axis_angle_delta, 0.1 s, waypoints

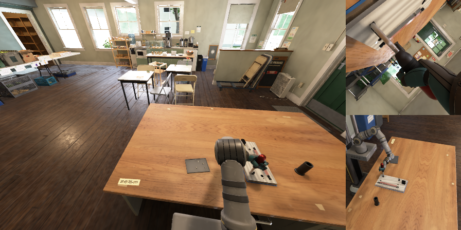R 401 -285 145, -76 -65 -7, 65 -76 -6, 0, tips 31 55 85, 16 30 60, 5 29 59. Base. Camera 25 171 732, 80 11 -59, 13 -99 0

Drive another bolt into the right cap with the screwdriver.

position: 0.0 0.0 -0.4; rotation: -0.21 0.98 0.02 1.0; thumb: -0.1 0.9 -0.6; index: 0.2 0.7 -1.7; middle: 0.1 1.0 -1.3
base: 0.0 0.1 0.0
